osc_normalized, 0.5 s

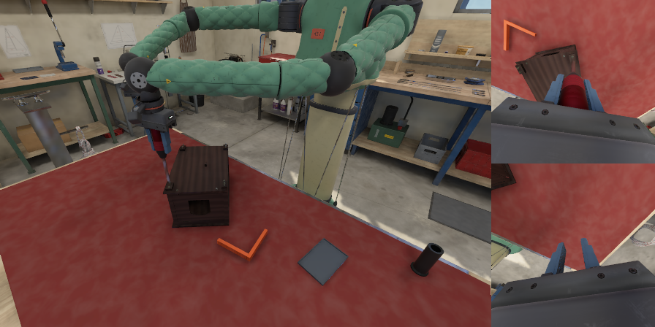R 801 -586 1042, 0 0 -100, 70 -71 0, 30. L 983 -120 1092, -1 -1 -100, 34 -94 1, 36. Base. Camera 1266 454 1434, -63 -53 -56, -65 76 1

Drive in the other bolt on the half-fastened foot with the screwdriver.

[0.000, 0.000, 0.000, 0.000, 0.000, 0.000, 0.45, -0.015, -0.018, -0.049, 0.000, 0.000, 0.000, 1.00, 0.000, 0.000, 0.000]
